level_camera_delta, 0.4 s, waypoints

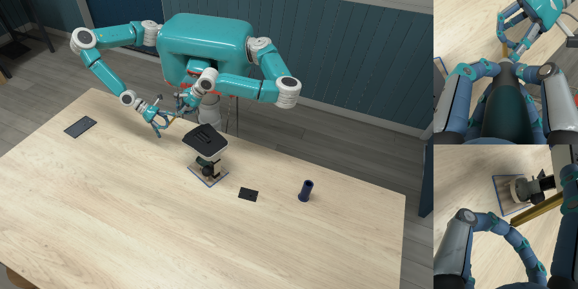R -235 918 957, 78 57 -25, -19 -17 -97, 0, tips 0 -4 110, 75 0 122, 0 6 111, -84 0 118. L -160 798 936, -57 80 16, -78 -59 21, 22, tips 0 17 123, 17 0 122, 0 -19 123, -19 0 123. Base. Camera 1079, -1 74 67, 100 1 0

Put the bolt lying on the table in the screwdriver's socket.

R500500500t500513488i501500500m500480479 L501501502547429486485t499476485i470501479m494532479r534501477 B500500500
